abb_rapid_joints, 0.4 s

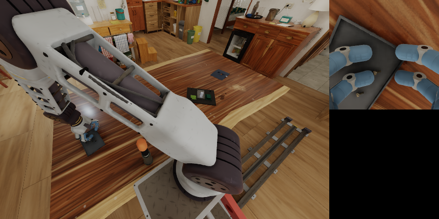R joints -36 49 100 -14 26 96, 789 331 771, 14 -3 -99, 66 -74 12, 26, tips 18 -21 131, 18 21 131, -18 21 130, -18 -21 131. Torso joints 397. Base. Head -34 50. Camera 281 147 1363, 53 -36 -77, -56 -83 0
MoveAbsJ [-35.8,49.4,99.8,-13.7,25.6,95.9], vmax, fine, tool0;
g_MoveTo 25.7;
Set_thumb [18.5,-20.7,130.5];
Set_index [18.4,21.0,130.5];
Set_middle [-18.4,20.8,130.5];
Set_ring [-18.4,-21.2,130.8];
Set_torso [396.5];
Set_base [0.0,0.0,0.0];
Set_head [-34.1,50.0];

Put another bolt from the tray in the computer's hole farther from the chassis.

MoveAbsJ [-36.2,47.4,100.2,-13.0,27.2,95.4], vmax, fine, tool0;
g_MoveTo 25.8;
Set_index [18.4,21.3,130.8];
Set_middle [-18.4,20.5,130.6];
Set_ring [-18.4,-21.3,131.0];
Set_base [0.0,0.1,0.0];
Set_head [-34.0,50.0];
